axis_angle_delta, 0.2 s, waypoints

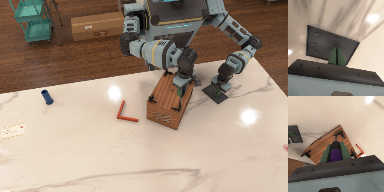R 602 -110 280, 1 1 -100, 56 -83 -1, 29. L 452 216 15, 0 0 -100, 89 46 0, 2. Base. Camera 1256 -431 1082, -63 13 -76, 20 98 -1

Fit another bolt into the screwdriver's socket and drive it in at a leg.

right position: 0.0 0.0 -0.5; rotation: -0.43 0.90 0.03 0.4; gripper: 0.0
left position: 0.0 -0.1 0.8; rotation: -0.69 0.21 0.70 0.4; gripper: 0.5
base: 0.0 0.0 0.0
